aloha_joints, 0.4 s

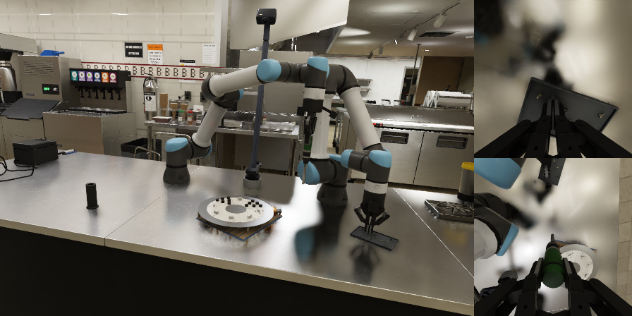R joints 57 35 43 78 91 -21, 344 264 349, 1 -1 -100, 98 -21 2, 30. L joints -42 -3 148 146 89 -52, 380 526 28, 2 0 -100, 17 99 1, 2. Camera 1476 231 532, -95 -21 -25, -23 97 5
[-0.738, -0.049, 2.578, 2.547, 1.553, -0.905, 0.02, 1.001, 0.615, 0.752, 1.365, 1.589, -0.359, 0.35]

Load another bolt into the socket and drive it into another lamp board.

[-0.740, -0.063, 2.575, 2.531, 1.552, -0.907, 0.00, 1.001, 0.615, 0.750, 1.363, 1.588, -0.359, 0.00]
